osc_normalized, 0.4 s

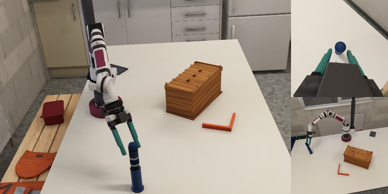R 193 -563 179, 32 -38 -87, -76 -64 0, 50. Camera 363 -1603 975, -8 87 -49, 100 5 -8

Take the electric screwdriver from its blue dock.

[0.076, -0.078, -0.188, 0.000, 0.000, 0.000, -0.26]
